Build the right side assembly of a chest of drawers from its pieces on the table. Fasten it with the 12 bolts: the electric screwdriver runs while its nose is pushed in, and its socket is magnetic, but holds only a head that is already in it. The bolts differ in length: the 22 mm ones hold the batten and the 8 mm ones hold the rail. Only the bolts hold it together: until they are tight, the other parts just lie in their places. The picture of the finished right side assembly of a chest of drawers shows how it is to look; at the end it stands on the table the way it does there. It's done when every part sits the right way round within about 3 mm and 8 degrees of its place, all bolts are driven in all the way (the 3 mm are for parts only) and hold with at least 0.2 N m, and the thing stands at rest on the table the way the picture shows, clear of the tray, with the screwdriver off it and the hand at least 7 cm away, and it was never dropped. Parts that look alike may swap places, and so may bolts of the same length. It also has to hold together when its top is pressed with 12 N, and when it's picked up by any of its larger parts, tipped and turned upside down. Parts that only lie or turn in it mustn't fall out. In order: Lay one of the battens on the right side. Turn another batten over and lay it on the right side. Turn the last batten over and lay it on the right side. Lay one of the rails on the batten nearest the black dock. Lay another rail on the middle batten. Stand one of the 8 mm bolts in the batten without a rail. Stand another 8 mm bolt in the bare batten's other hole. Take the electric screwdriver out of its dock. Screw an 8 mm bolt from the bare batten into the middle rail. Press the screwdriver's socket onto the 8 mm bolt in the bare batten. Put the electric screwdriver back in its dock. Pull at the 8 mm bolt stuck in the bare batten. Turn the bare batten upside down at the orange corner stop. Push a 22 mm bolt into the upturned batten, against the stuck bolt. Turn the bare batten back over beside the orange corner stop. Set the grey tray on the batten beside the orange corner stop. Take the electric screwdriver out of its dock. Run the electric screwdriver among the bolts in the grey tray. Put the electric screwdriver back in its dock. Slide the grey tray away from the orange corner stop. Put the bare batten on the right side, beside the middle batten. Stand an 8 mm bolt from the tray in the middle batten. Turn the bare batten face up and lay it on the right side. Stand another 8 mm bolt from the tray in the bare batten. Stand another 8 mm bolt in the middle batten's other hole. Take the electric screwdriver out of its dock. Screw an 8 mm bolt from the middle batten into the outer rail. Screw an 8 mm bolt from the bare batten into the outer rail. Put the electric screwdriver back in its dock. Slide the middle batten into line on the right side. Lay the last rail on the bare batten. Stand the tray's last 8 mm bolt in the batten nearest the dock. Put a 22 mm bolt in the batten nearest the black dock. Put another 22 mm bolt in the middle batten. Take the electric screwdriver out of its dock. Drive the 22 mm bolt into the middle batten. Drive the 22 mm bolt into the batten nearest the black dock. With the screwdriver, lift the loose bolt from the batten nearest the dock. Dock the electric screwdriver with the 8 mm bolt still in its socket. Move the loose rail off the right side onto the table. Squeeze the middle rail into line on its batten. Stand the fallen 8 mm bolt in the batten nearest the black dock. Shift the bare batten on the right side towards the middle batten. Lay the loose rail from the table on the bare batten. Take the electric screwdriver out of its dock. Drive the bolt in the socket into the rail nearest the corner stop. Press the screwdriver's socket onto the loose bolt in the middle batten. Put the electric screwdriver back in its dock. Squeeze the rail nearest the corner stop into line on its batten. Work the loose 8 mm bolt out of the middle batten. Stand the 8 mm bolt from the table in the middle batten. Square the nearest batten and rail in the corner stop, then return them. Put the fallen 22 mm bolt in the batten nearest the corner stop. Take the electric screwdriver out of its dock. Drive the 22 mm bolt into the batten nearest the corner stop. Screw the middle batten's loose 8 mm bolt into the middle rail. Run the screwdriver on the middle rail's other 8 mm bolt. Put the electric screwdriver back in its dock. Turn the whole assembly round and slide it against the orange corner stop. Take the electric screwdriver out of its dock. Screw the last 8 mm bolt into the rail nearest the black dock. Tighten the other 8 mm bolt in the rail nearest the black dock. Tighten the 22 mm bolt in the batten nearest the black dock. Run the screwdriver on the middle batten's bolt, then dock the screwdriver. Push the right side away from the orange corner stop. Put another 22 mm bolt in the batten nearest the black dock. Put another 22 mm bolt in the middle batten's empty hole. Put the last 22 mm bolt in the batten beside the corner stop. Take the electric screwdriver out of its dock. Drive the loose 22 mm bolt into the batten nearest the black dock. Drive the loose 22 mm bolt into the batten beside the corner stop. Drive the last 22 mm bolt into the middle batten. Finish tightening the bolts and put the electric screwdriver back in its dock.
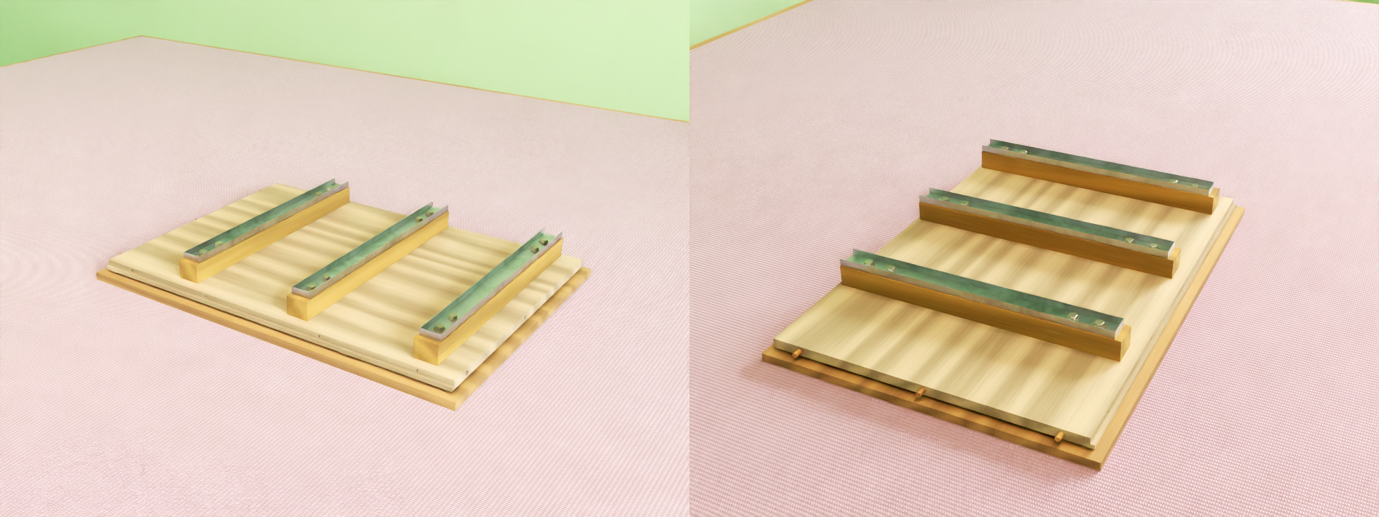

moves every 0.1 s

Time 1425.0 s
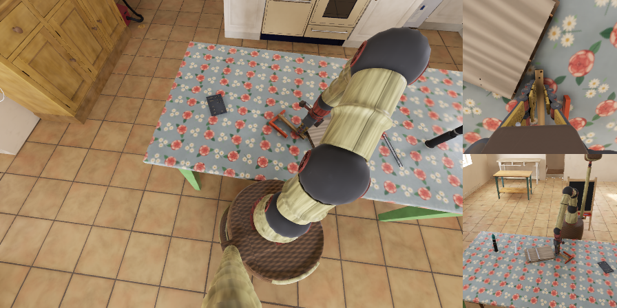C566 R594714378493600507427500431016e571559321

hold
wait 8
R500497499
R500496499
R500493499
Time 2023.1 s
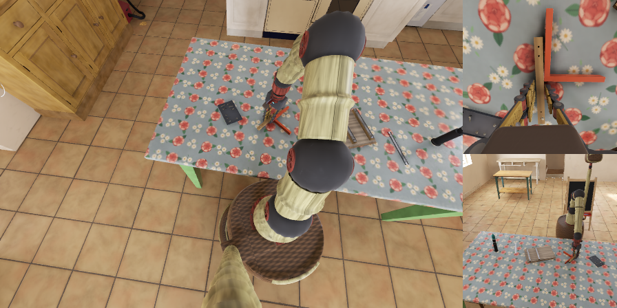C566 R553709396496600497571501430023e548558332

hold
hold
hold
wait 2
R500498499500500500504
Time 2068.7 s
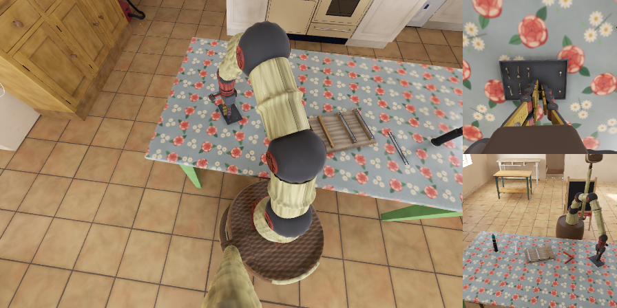C566 R495711406500600501542501409006e518565337

hold
hold
hold
hold
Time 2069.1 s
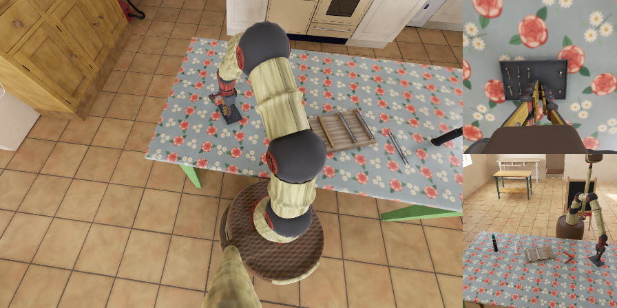C566 R495711406500600501542501409006e518565337

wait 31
R501496500
R500492500
R500485500
R501479499
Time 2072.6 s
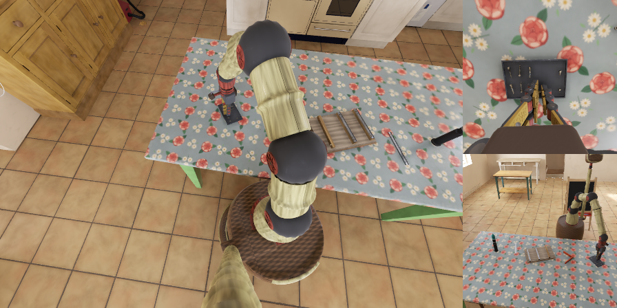C566 R495708406500600501542501409006e518564335

R503474499500499500500
R505471498500498500500
R511474497499493500500
R519480495499487500500
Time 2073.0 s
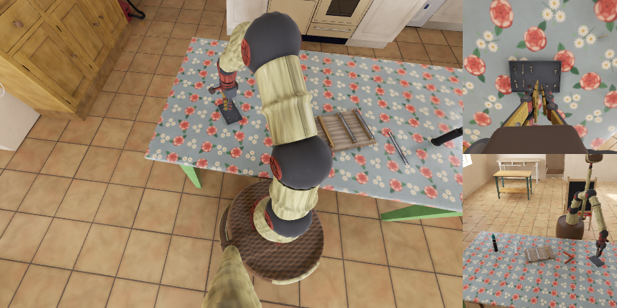C566 R497697405500600501547501412006e521558330

R530488490499481500500
R538493486500475500500
R546496483500470500500
R551498482500467500500
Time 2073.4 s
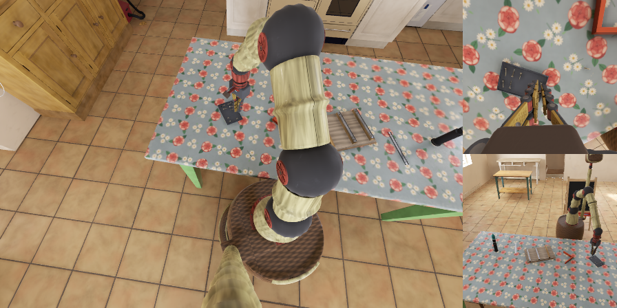C566 R512694400500600501574501433006e528552325

R552499483500466500500
R551500483500466499500
R549500484500466499500
R549501484500466499500
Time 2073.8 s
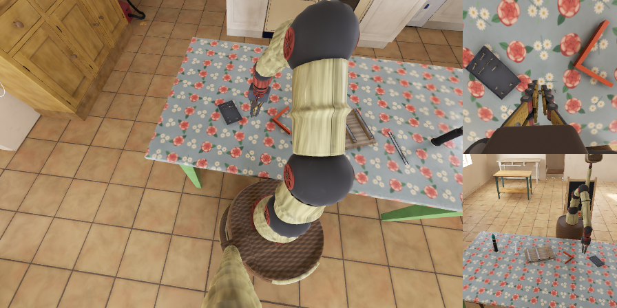C566 R531695395499600501596501471006e538549321

R549500484500466499500
R548500483500467498500
R548499482500467498500
R548499482500466499500
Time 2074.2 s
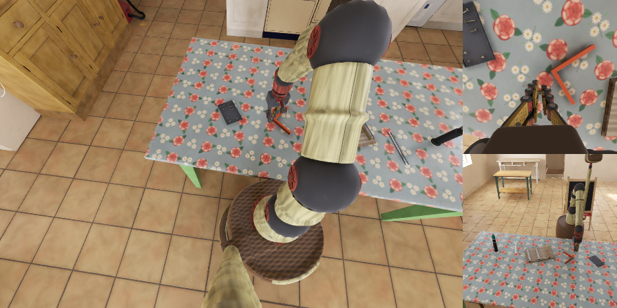C566 R554695387500600501596500526006e547547317

R546501484500468499500
R541504486500473499500
R530508489500479499500
R521512492500485499500
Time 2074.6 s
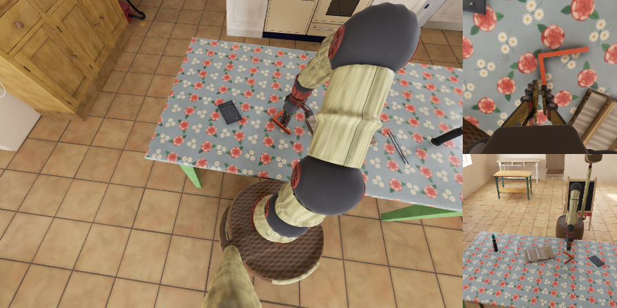C566 R571697382499600501578500562006e555548316

R511514495500491498500
R505513498
R501509499500499499500
R499506499
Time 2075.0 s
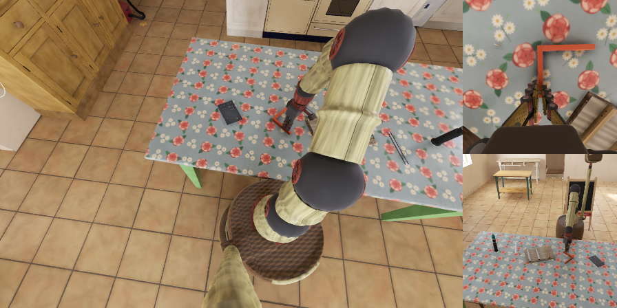C566 R574703381501600501573499568006e557551319

R499503499
hold
hold
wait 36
R499499500
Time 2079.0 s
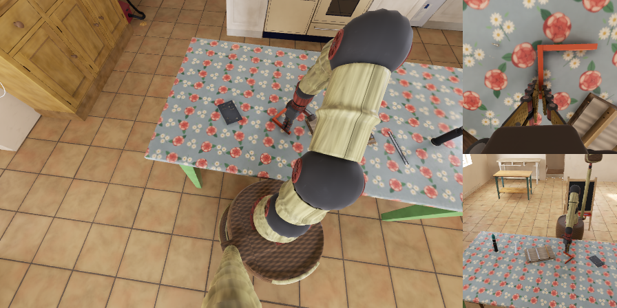C566 R574705381501600501573499568006e557551320

R499500500
R499501499
R500502499
R500503499
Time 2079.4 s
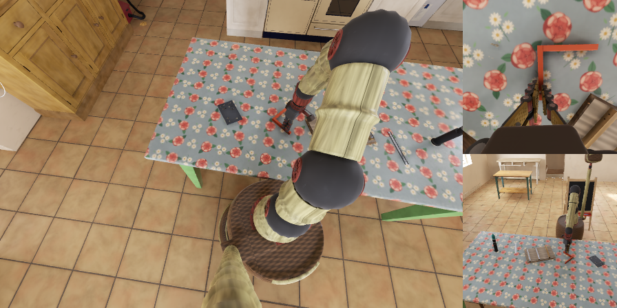C566 R574706381501600501573499568006e557552321

R500502499
hold
R499499498
R499499498500500500515
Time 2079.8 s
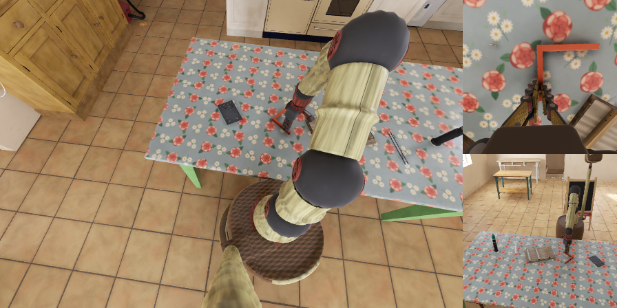C566 R574707381501600501573499568006e557552321

R499499499500500500506
hold
hold
hold
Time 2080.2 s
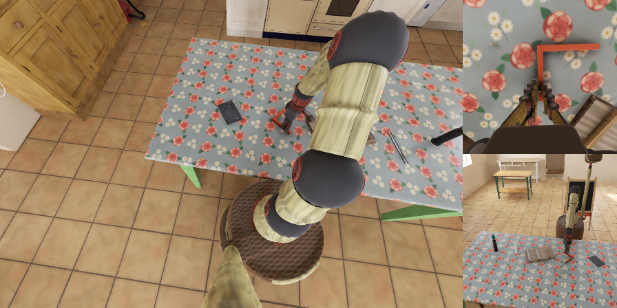C566 R574707381501600501573499568012e557553321

hold
hold
R500497499
R499496499499500499500
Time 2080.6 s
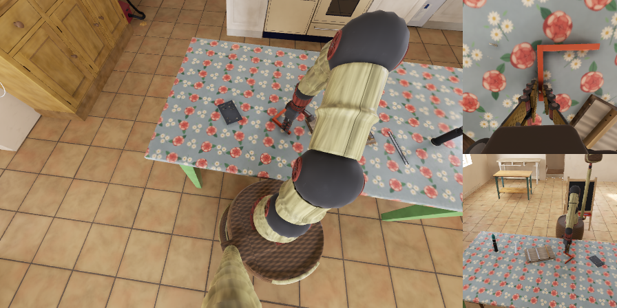C566 R574706381501600501573499568012e557552321

R499494499496500497500
R499493499493500494500
R499493499489500489500
R499494500485501485500
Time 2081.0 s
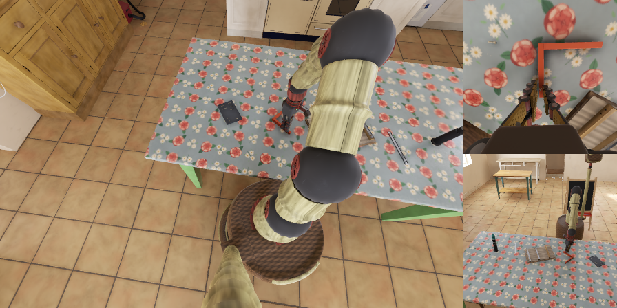C566 R574704381512599488573499568012e554553324

R499495500482501482500
R499496500479500481500
R499497500478500480500
R499498500478501479500
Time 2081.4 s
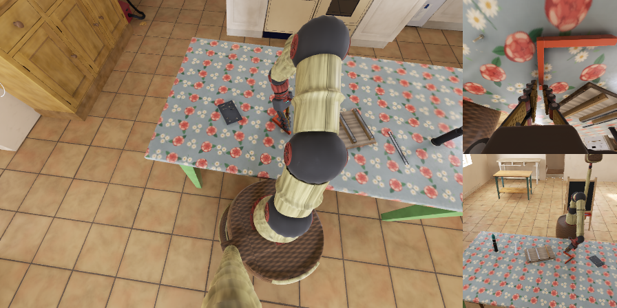C566 R574704381534587463573500568012e546564338

R499500500478500479500
R499501500478500480500
R499503500479500480500
R499504499480500481500
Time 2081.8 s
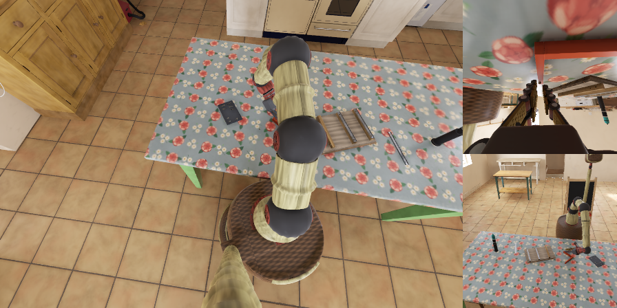C567 R574705381557554438574499568012e538584354

R499504498482500483500
R499503498485500486500
R499501499489500490500
R499500499494499494500
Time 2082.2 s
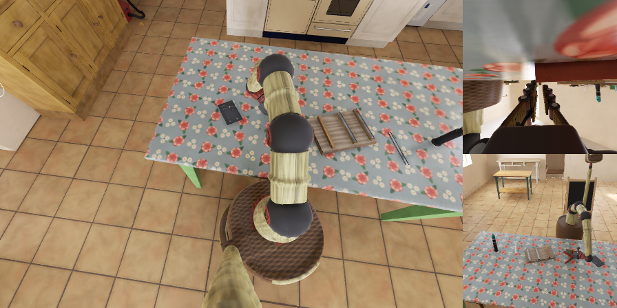C567 R574707381565530430574499567012e534603363

hold
R500498498499500499500
hold
R500499499
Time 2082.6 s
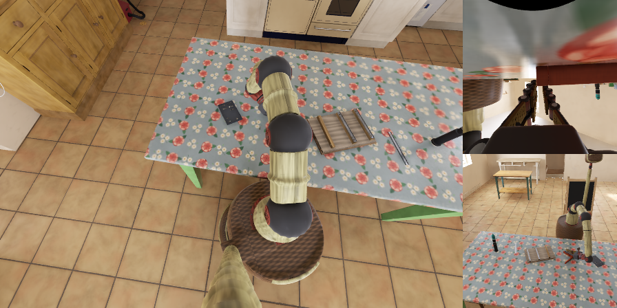C567 R574707381565528430574499568012e534605364

hold
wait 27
R500499499
R500500499
R500501499
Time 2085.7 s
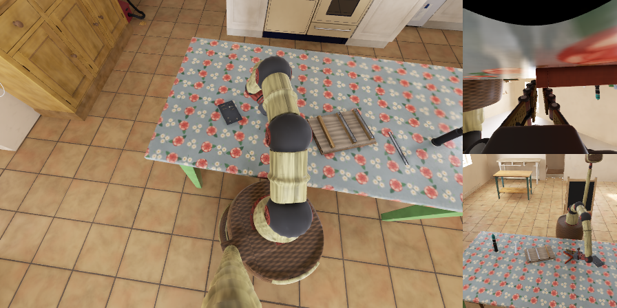C567 R574707381565528429574499568012e534605364

R500502500
R500501500
R500500499
R500499499
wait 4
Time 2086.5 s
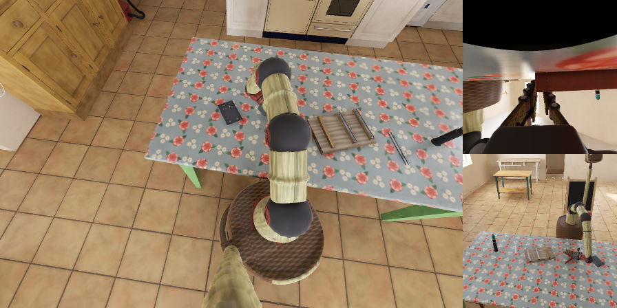C567 R574708381565528429574499568012e534607364

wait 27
R500499499500500501495
hold
hold
hold
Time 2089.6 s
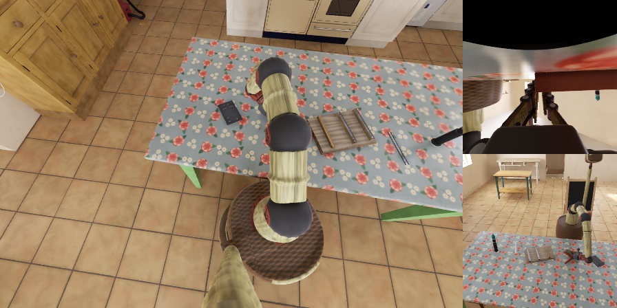C567 R574708381565528429574500568007e534607364

R499499499501500500497
hold
hold
hold
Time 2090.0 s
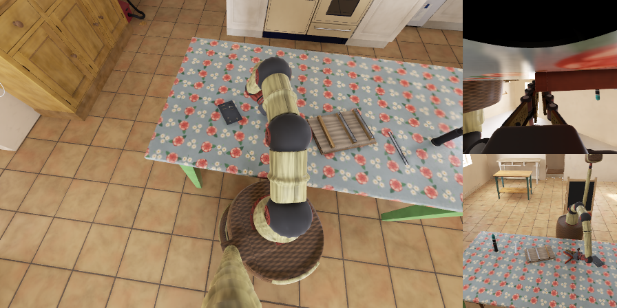C567 R574708381565528430574499568006e534606364

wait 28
R500497499
R500494499
R500488499
R500483499
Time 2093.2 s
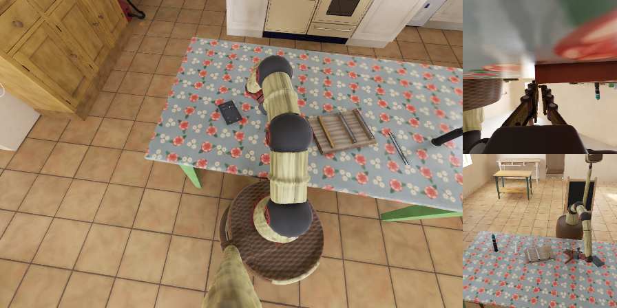C567 R574705381565529430574499568006e534604364

R501478500
R502474500
R506474502503500503500
R512478503507500506500
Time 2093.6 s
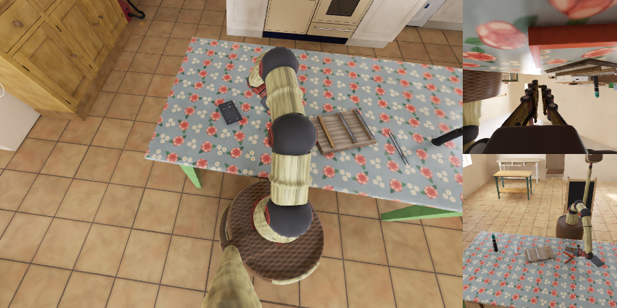C567 R576696382564533431573499568006e535596361

R522482505512500511500
R532487506516501515500
R540492510521501519500
R544497512524501521500
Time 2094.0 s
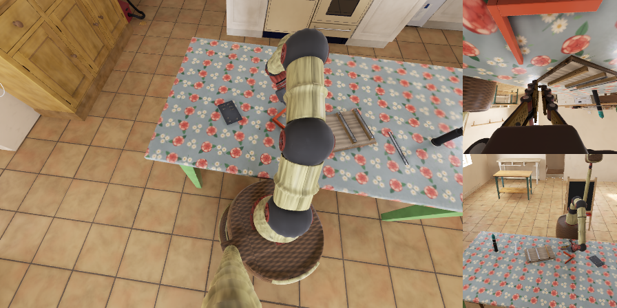C567 R590692386552563443574499567006e546578352

R546498512525500522500
R545499511525500523500
R546500510525500523500
R547500509524500523500
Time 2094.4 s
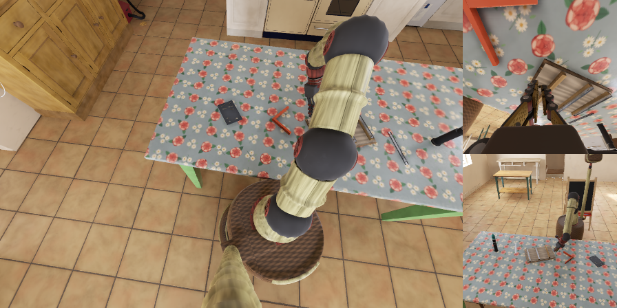C566 R607692391529590466575501567006e564563337

R545502509523500521500
R541505509521500519500
R531509507517500514500
R522512504512500510500
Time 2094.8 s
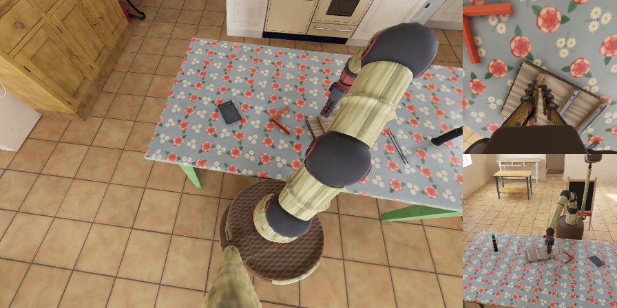C566 R625695396501600496574502567006e579561328

R510513501507500506500
R503513500
R499510499
R498506499
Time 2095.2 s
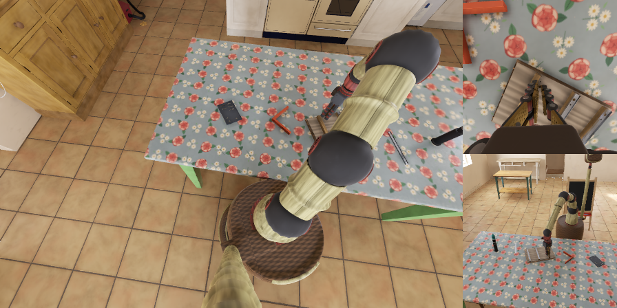C566 R627701396497600500574502567006e584564328

R499502499
hold
hold
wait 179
R499497499
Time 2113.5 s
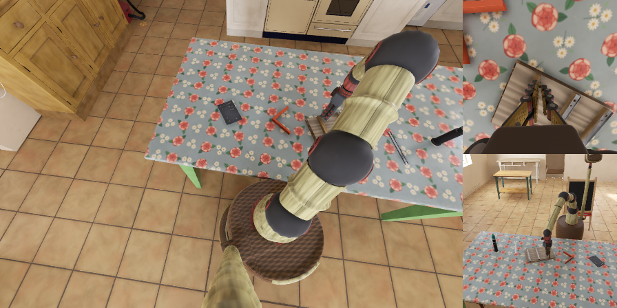C566 R627701396498600500574502567006e584565329

R499495499
R499490499
R499485499
R499479499
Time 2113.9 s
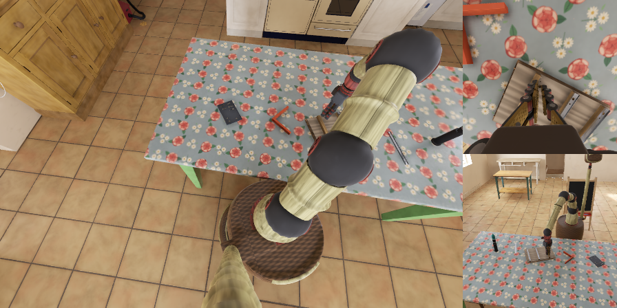C566 R627698396498600500574502567006e583563328

R499475498
R496475497498500498500
R491478497496500496500
R483485495492500493500
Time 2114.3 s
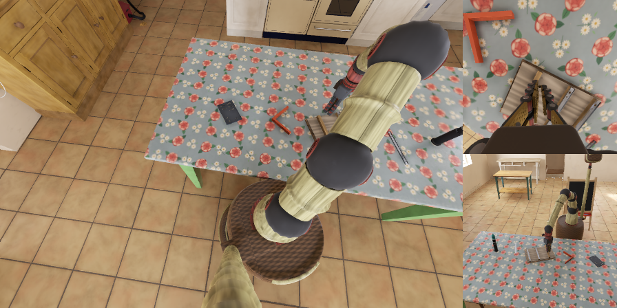C566 R625689396501600498574501567006e580558325

R475491493487500489500
R468497491483500485500
R463502490481499482500
R460506489480499481500
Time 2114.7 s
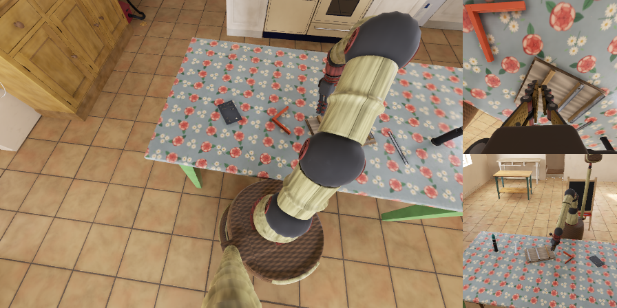C566 R613688393520595476574501567006e568558331

R458507489479500481500
R458508489479500481500
R459508489479500480500
R459508488479500480500
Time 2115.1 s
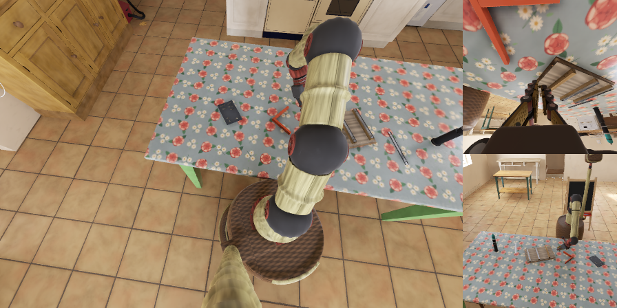C566 R596691388545575451574500567006e553569345

R460509487479500481500
R463510488480499482500
R465512488481499483500
R470514489484500486500
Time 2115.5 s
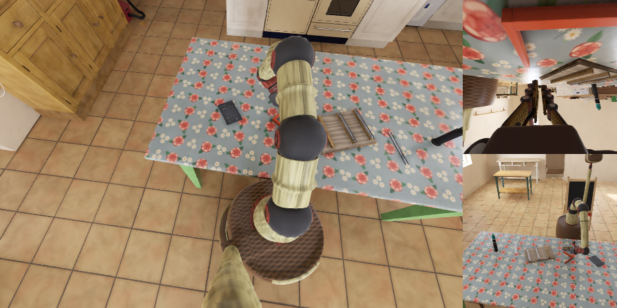C567 R581696383561544434573499568006e540588357

R478516491488500489500
R487516494493500493500
R493517496496500497500
R497514498
